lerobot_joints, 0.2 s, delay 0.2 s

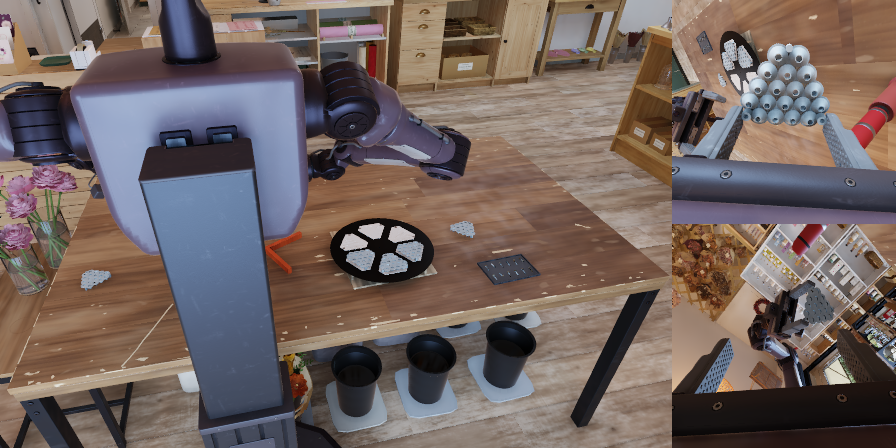R joints 24 54 -51 96 -35 49 -16, 423 -62 1069, 0 100 -1, -69 -1 -72, 100. L joints 67 76 -88 119 -45 21 113, 381 145 1050, -2 -72 -69, 33 65 -69, 77. Torso joints 874. Base. Camera -641 -59 1644, 80 -17 -58, -21 -98 -1
{"right_j1.pos": 24.3, "right_j2.pos": 54.2, "right_j3.pos": -51.2, "right_j4.pos": 96.3, "right_j5.pos": -34.6, "right_j6.pos": 48.6, "right_j7.pos": -16.4, "right_grip.pos": 91, "left_j1.pos": 66.6, "left_j2.pos": 75.9, "left_j3.pos": -87.9, "left_j4.pos": 118.8, "left_j5.pos": -44.6, "left_j6.pos": 21.2, "left_j7.pos": 112.6, "left_grip.pos": 70, "t1.pos": 874.0, "forward.pos": 0.0, "left.pos": 0.0, "turn_left.pos": 0.0}

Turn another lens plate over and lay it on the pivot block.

{"right_j1.pos": 24.2, "right_j2.pos": 54.5, "right_j3.pos": -50.9, "right_j4.pos": 96.8, "right_j5.pos": -34.5, "right_j6.pos": 48.5, "right_j7.pos": -16.0, "right_grip.pos": 91, "left_j1.pos": 61.0, "left_j2.pos": 66.4, "left_j3.pos": -90.9, "left_j4.pos": 109.8, "left_j5.pos": -22.1, "left_j6.pos": 33.8, "left_j7.pos": 101.5, "left_grip.pos": 61, "t1.pos": 871.2, "forward.pos": 0.0, "left.pos": 0.1, "turn_left.pos": 0.0}
